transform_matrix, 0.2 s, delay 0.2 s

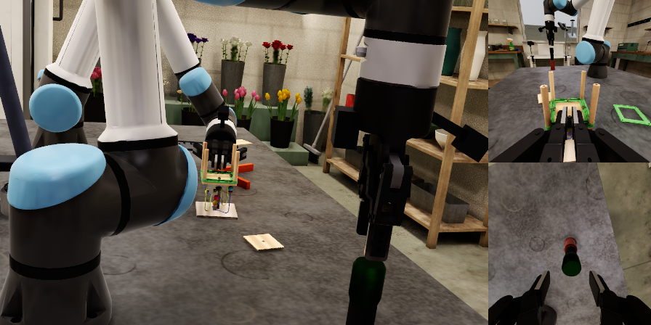R 369 -681 234, 0 0 -100, -34 -94 0, 59. L 396 28 100, -26 -96 -14, -97 26 1, 6. Camera 67 -1169 439, 30 92 -26, 95 -28 10
right matrix: 0.939 -0.345 0.001 0.369 -0.345 -0.939 0.000 -0.681 0.001 -0.001 -1.000 0.234; gripper: 0.059
left matrix: -0.030 -0.966 -0.258 0.396 -0.141 0.259 -0.955 0.028 0.990 0.008 -0.144 0.100; gripper: 0.006

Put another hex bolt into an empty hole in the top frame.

right matrix: 0.939 -0.345 0.002 0.369 -0.345 -0.939 0.000 -0.681 0.001 -0.001 -1.000 0.234
left matrix: -0.030 -0.965 -0.259 0.396 -0.142 0.260 -0.955 0.026 0.989 0.008 -0.145 0.099; gripper: 0.005
